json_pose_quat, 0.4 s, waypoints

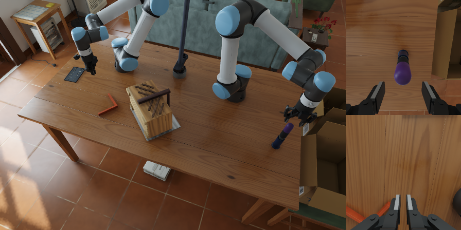R 322 -491 151, 0 2 -100, -100 -8 0, 9. L 382 723 251, 1 0 -100, 0 100 0, 60. Camera 1204 375 1169, -57 -20 -80, -34 94 0
{"right": {"position": [0.322, -0.491, 0.151], "rotation": [0.008, -0.736, 0.677, 0.007], "gripper": 0.009}, "left": {"position": [0.382, 0.723, 0.251], "rotation": [0.003, 0.002, 1.000, -0.002], "gripper": 0.060}}

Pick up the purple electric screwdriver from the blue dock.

{"right": {"position": [0.305, -0.646, 0.105], "rotation": [0.005, -0.751, 0.660, 0.003], "gripper": 0.010}}
